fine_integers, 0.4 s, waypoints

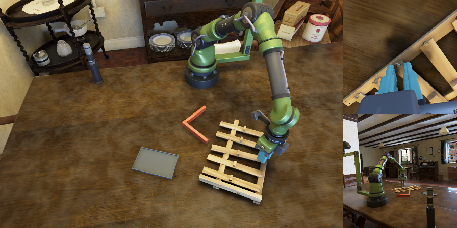R 497 107 795, -1 0 -100, 49 -87 0, 15. Camera 884 -242 1508, -66 6 -74, 14 99 -4
49719,10746,79457,-30373,-7871,70,1545

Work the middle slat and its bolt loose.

49647,10681,79109,-30388,-7879,36,1545
